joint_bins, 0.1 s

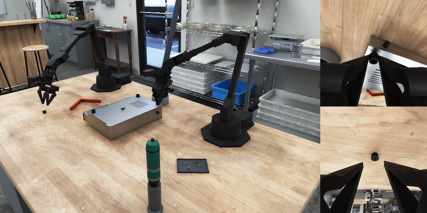R joints 12 14 109 0 33 0, 515 -376 57, 41 8 -91, -20 98 0, 40. L joints 76 -7 125 -1 45 3, 149 136 98, 9 -28 -96, 96 29 1, 17. Camera 943 953 587, -64 -65 -41, -71 71 -2

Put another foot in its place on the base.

128 128 128 128 128 128 153 128 128 128 128 128 128 56
